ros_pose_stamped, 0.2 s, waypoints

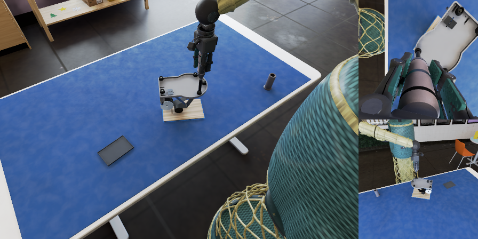R 609 120 354, -1 1 -100, 100 0 -1, 34. Base. Camera -41 544 981, 55 -27 -79, -44 -90 0
pose: {position: {x: 0.6093, y: 0.1201, z: 0.3542}, orientation: {x: -0.706, y: -0.708, z: -0.001, w: 0.005}}
gripper: {position: 0.0336}
base: {forward: 0.0000, left: 0.0000, turn_left: 0.000}

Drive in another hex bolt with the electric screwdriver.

pose: {position: {x: 0.6096, y: 0.1198, z: 0.3550}, orientation: {x: -0.706, y: -0.708, z: -0.002, w: 0.005}}
gripper: {position: 0.0000}
